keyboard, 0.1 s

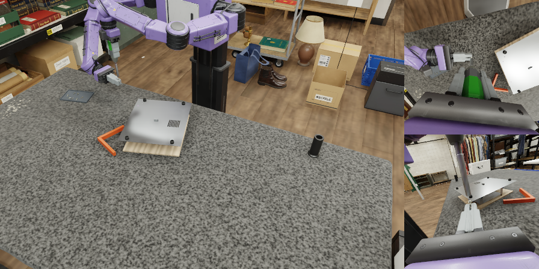R -405 801 1330, 80 10 -59, -60 0 -80, 3. L -397 645 1323, 0 100 0, 68 0 -73, 33. Base. Camera 919, 1 65 76, 100 -1 0

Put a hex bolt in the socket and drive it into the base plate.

R> z3 L> f1 x10
